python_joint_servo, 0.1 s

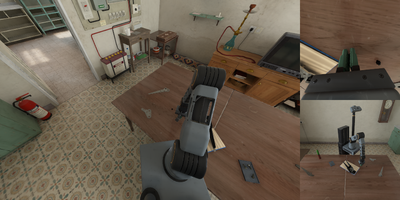R joints 25 44 120 1 17 7, 397 -153 24, -1 0 -100, 52 85 0, 6. Torso joints 518. Base. Camera 15 156 779, 61 -8 -78, -13 -99 0
arm.servo_j([0.431, 0.763, 2.089, 0.011, 0.289, 0.124])
arm.gripper.move(0.006)
torso.move(0.518)
base.move(0.000, 0.000, 0.000)

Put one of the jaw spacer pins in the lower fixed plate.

arm.servo_j([0.435, 0.726, 2.105, 0.012, 0.311, 0.120])
arm.gripper.move(0.004)
